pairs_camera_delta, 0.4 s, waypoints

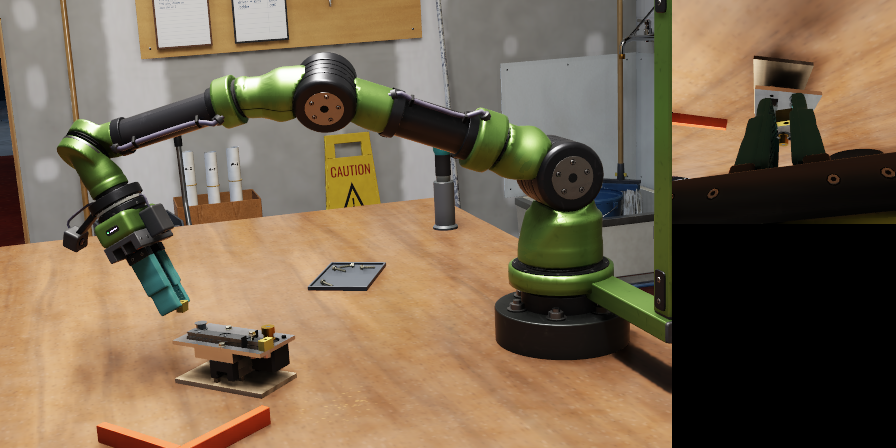R -205 96 1300, 49 87 -1, 25 -13 96, 16. Camera 455, -7 -97 -22

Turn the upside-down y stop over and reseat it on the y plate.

position x=+16 y=-7 z=+31 rotation rx=-10.6 ry=-36.1 rz=-3.4 grip=-16
